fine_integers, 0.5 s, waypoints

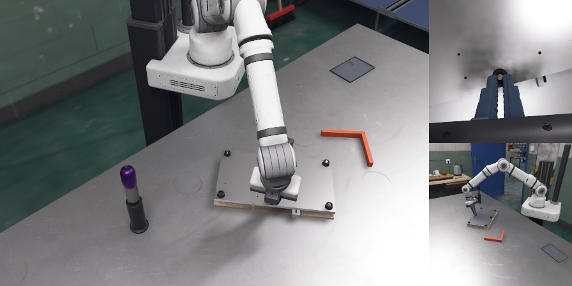R 396 -494 816, 1 32 -95, 100 0 2, 6. Base. Camera 449 -1152 1651, -22 67 -71, 95 31 0
39583,-49405,81555,-20433,-20584,-3547,624,0,0,0

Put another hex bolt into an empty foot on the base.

39671,-49566,81452,-20174,-20223,-3614,1324,-6,-2,0
